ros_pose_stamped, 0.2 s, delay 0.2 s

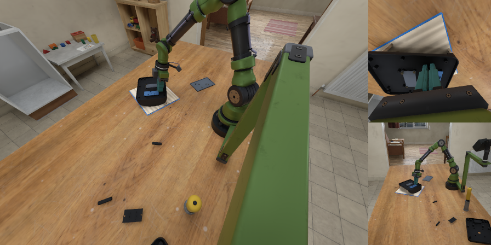R 421 3 76, 15 20 -97, -79 61 0, 6. Camera 16 436 537, 29 -51 -81, -87 -49 0
pose: {position: {x: 0.4215, y: 0.0034, z: 0.0757}, orientation: {x: -0.438, y: 0.890, z: 0.056, w: 0.112}}
gripper: {position: 0.0060}

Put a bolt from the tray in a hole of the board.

pose: {position: {x: 0.4202, y: 0.0038, z: 0.0747}, orientation: {x: -0.438, y: 0.891, z: 0.056, w: 0.108}}
gripper: {position: 0.0210}
